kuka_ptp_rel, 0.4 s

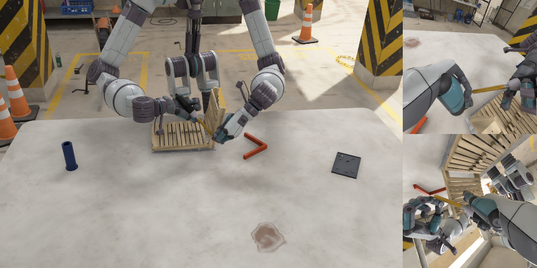R joints 8 37 -2 102 -59 90 -29, 492 -203 237, 36 89 28, -71 46 -54, 0, tips 84 118 97, 31 59 101, 7 49 87. L joints 39 9 -42 85 63 -73 19, 562 -194 111, -59 -42 -69, -74 64 23, 0, tips 22 -52 132, 28 -65 136, 9 -56 79. Torso joints 560. Base. Camera 1711 -815 966, -75 37 -54, 44 90 0

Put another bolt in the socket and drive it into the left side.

L: PTP_REL {A1 0.19, A2 0.03, A3 0.27, A4 -1.42, A5 0.53, A6 0.32, A7 -1.37}
L: SET_thumb({thumb_x -0.7, thumb_y 2.7, thumb_z 1.5})
L: SET_index({index_x -0.2, index_y -2.8, index_z 2.0})
L: SET_middle({middle_x 0.0, middle_y 0.7, middle_z 3.3})
